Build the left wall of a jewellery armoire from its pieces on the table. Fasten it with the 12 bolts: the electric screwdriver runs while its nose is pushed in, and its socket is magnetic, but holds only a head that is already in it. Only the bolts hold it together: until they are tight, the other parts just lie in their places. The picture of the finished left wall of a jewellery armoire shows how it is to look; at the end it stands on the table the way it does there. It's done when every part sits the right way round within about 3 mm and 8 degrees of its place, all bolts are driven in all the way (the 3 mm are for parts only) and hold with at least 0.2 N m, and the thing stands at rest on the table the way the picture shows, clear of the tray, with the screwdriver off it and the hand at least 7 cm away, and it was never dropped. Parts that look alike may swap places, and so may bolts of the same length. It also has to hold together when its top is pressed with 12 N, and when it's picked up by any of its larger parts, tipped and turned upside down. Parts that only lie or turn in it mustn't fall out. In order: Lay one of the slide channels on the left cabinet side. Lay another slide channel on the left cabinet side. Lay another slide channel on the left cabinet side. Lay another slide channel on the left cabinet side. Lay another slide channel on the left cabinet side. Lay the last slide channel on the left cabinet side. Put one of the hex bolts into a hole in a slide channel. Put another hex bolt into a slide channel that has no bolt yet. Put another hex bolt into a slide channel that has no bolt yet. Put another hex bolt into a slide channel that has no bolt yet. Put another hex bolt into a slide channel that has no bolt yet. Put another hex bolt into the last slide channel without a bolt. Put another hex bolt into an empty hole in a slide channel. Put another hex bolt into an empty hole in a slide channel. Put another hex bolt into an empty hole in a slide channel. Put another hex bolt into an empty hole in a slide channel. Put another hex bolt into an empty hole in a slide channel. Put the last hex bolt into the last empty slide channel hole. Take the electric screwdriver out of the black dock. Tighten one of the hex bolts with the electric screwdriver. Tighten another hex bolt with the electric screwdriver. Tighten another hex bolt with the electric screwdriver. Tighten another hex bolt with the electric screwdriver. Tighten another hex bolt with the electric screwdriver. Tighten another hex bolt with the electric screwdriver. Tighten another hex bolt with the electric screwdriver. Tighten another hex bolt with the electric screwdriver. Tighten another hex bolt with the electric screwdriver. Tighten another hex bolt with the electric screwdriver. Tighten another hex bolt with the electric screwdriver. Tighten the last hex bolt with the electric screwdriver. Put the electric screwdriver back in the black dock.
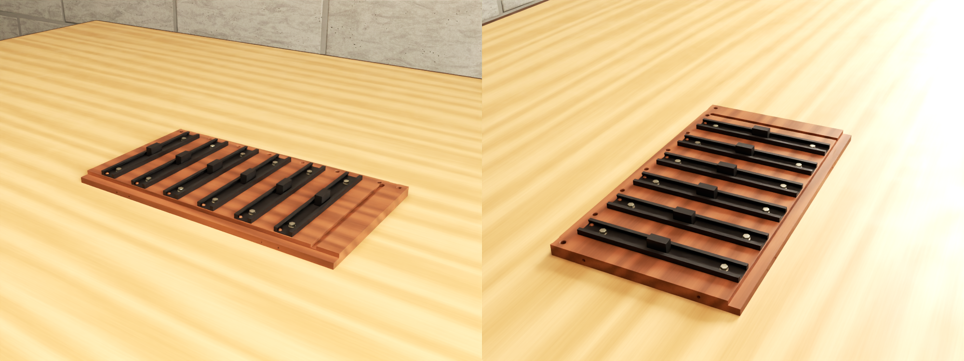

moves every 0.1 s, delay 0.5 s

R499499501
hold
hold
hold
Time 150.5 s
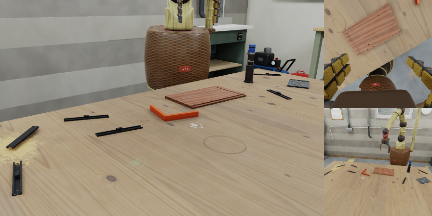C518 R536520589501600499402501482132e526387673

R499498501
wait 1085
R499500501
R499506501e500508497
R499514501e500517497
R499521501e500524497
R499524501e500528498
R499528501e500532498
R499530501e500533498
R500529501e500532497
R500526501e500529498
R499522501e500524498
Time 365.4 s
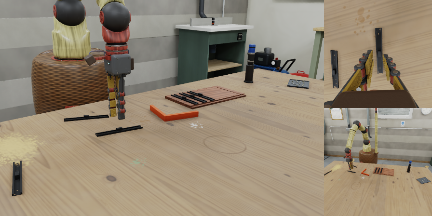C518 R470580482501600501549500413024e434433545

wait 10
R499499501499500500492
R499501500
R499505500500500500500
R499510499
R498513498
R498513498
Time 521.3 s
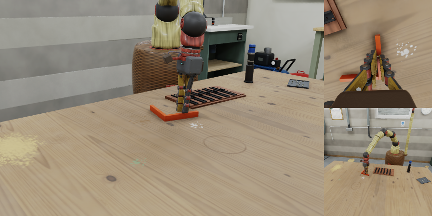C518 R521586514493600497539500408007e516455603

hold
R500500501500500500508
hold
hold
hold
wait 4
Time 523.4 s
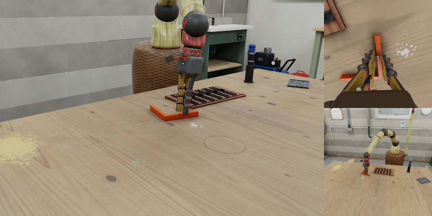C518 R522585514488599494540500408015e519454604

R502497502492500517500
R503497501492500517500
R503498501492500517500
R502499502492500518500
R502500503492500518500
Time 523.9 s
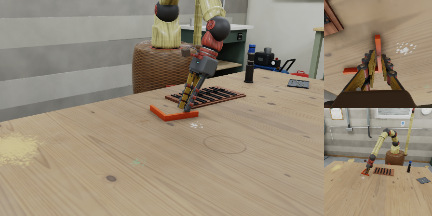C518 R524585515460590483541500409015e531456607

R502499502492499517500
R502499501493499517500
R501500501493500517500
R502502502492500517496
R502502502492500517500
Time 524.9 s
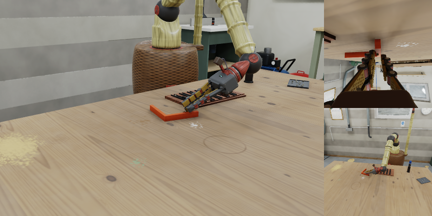C518 R527586516418544463541500409015e552480606

hold
R499499501
hold
hold
hold
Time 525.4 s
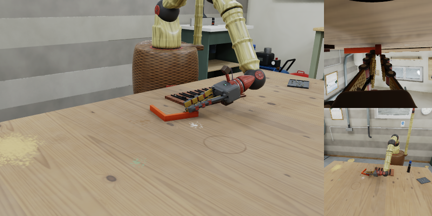C518 R527587517413529460542501409011e554487606

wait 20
R499498501500500500507
hold
hold
hold
hold
hold
hold
hold
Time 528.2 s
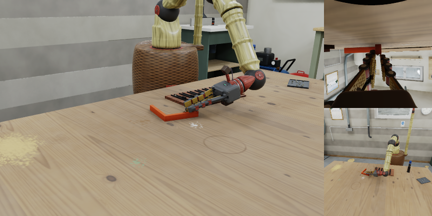C518 R527587517413529460542500409014e554487606

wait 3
R500498501
R501497502
R502495502
R502495503
R502495503
R502496502
hold
hold
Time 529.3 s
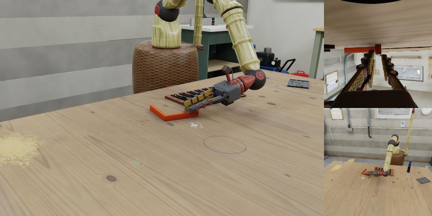C518 R528586517413529460542500409018e555487606

hold
hold
hold
R499497501
R498494501
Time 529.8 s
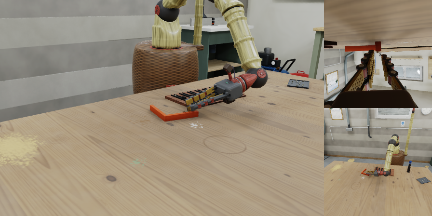C518 R529585517413529460542500409018e555486606

R498491501501500497500
R497488501504500492500
R496487500506500486500
R494489499509500480500
R494492499512500475500
R494493499513500472500
R494494499514500470500
R494495499514500469500
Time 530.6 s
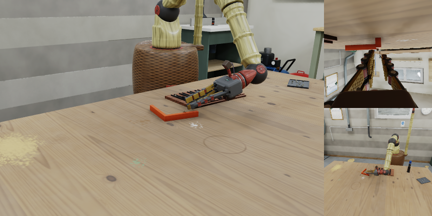C518 R529582517415537461542501409018e552476608

R495495499514500469500
R495494500514500469500
R495494499514500470500
R495497499512500473500
R496501499510500477500
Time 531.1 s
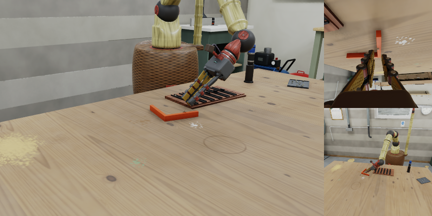C518 R527579517443578474543501410018e535454611

R497502500507500483500
R498504501504500490500
R499504501502500495500
R500503501
R500501501
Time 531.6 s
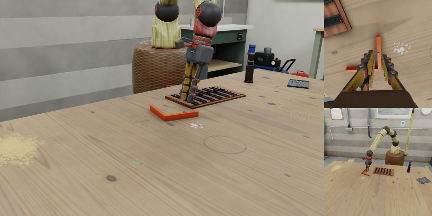C518 R525577516489599495542500409018e517449607

hold
hold
hold
hold
hold
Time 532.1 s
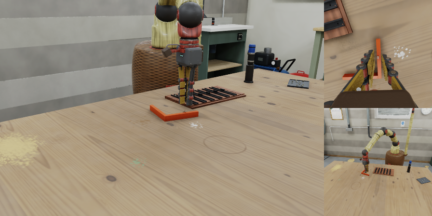C518 R524579515502600500542500409018e514452604

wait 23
R499499501500499500494
R499501501500498500500
R499503501500498500500
R499506501500498500504
R499508501
R499509501
R499508500
R500506500
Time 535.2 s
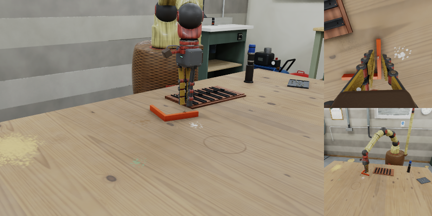C518 R524580515502600501544500410014e514453604

R500503501
R500501501
hold
hold
hold
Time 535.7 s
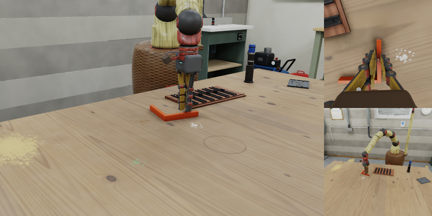C518 R524585515502600501545500411012e514456602

hold
hold
R499498501500500500495
hold
hold
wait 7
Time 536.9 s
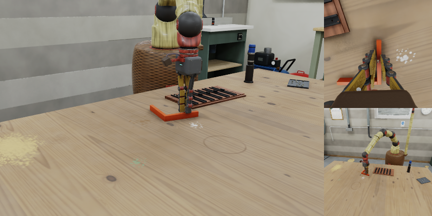C518 R524586515502600501545500411012e514456602

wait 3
R500497501
R500495501
R499490501
R499484501
R499481501
R499482501500501500500
R499491501500502500500
